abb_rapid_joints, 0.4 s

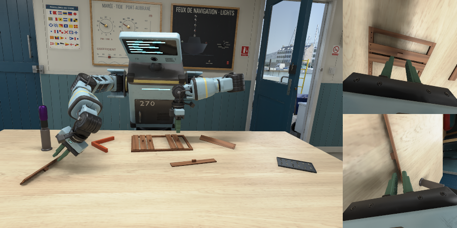R joints 130 23 -127 54 84 -96 43, 636 -406 804, -17 -66 -73, -18 -71 68, 14. L joints 135 34 -102 129 94 -81 8, 375 113 838, 0 2 -100, 100 7 0, 32. Torso joints 313. Base. Camera 1498 -49 1194, -97 11 -23, 10 99 4
T_ROB_R: MoveAbsJ [129.8,22.9,-126.9,54.0,84.0,-95.5,43.1], vmax, fine, tool0;
T_ROB_R: g_MoveTo 13.7;
T_ROB_L: MoveAbsJ [134.6,33.9,-101.9,129.5,94.0,-81.0,8.1], vmax, fine, tool0;
T_ROB_L: g_MoveTo 31.7;
Set_torso [312.8];
Set_base [0.0,0.0,0.0];

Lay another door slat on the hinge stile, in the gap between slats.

T_ROB_R: MoveAbsJ [127.4,24.6,-125.9,53.1,81.9,-94.0,42.8], vmax, fine, tool0;
T_ROB_L: MoveAbsJ [134.7,33.9,-101.7,129.5,94.2,-81.1,8.1], vmax, fine, tool0;
Set_base [0.1,0.1,0.0];
